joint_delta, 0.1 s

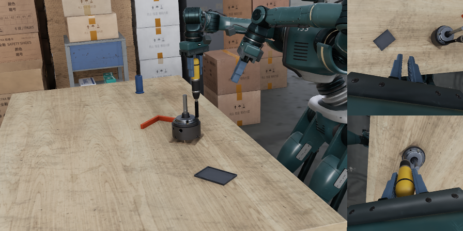R joints 98 24 -82 87 -83 101 -55, 482 -78 262, 0 0 -100, 87 50 0, 31. L joints 133 52 -114 127 -84 70 57, 420 169 292, 42 -11 -90, -26 -96 0, 14. Torso joints 349. Base. Camera 938 1497 660, -21 -92 -32, -97 24 -6

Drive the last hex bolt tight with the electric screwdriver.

R496500498501497496500484 L500499500499500500499500 B500500500
